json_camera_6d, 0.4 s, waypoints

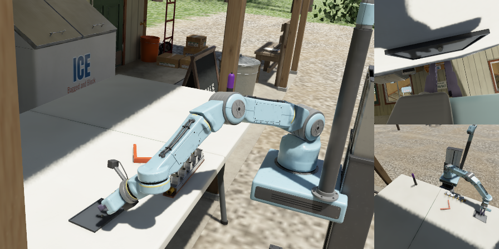R -236 232 1227, -76 45 46, -37 28 -88, 14. Base. Camera 720, 9 -93 -36
{"arm": {"position": [-0.236, 0.232, 1.227], "rotation": [0.529, 0.847, 0.043, -0.374, 0.279, -0.885], "gripper": 0.014}, "base": [0.000, 0.000, 0.000]}

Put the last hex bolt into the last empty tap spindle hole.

{"arm": {"position": [-0.241, 0.246, 1.226], "rotation": [0.534, 0.842, 0.078, -0.352, 0.305, -0.885], "gripper": 0.014}, "base": [0.000, 0.000, 0.000]}
